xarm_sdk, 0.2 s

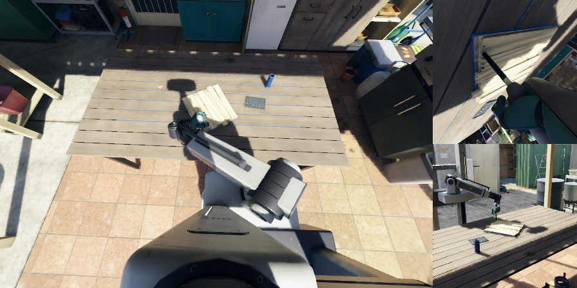R 445 220 133, 15 -97 -19, 85 22 -47, 0, tips 37 65 102, 19 32 73, 5 29 74, -8 26 68, -21 28 64. Base. Camera 9 175 884, 36 1 -93, 3 -100 0
arm.set_servo_cartesian([444.6, 219.9, 132.8, -111.4, 59.4, 170.0])
arm.set_gripper_position(0)
arm.move_thumb(37.1, 65.2, 101.6)
arm.move_index(19.0, 31.5, 73.4)
arm.move_middle(5.3, 28.8, 73.5)
arm.move_ring(-8.3, 26.0, 68.4)
arm.move_little(-20.7, 28.1, 64.3)
base.move(0.0, 0.0, 0.0)

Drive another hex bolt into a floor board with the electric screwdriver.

arm.set_servo_cartesian([445.1, 219.3, 133.3, -112.5, 60.1, 168.8])
arm.move_thumb(34.3, 69.7, 99.3)
arm.move_index(19.5, 30.3, 71.5)
arm.move_middle(5.4, 28.8, 73.4)
arm.move_ring(-8.3, 27.1, 53.4)
arm.move_little(-17.3, 28.0, 56.1)
base.move(0.0, -0.1, 0.0)
